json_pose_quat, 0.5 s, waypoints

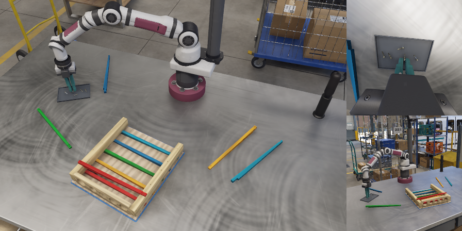R 193 -496 775, 0 0 -100, 52 -85 0, 6. Camera 1027 354 1741, -63 -26 -73, -36 93 -2
{"arm": {"position": [0.193, -0.496, 0.775], "rotation": [0.002, 0.963, 0.270, 0.000], "gripper": 0.006}}

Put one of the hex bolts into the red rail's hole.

{"arm": {"position": [0.297, -0.428, 0.819], "rotation": [-0.141, 0.981, 0.057, 0.122], "gripper": 0.000}}
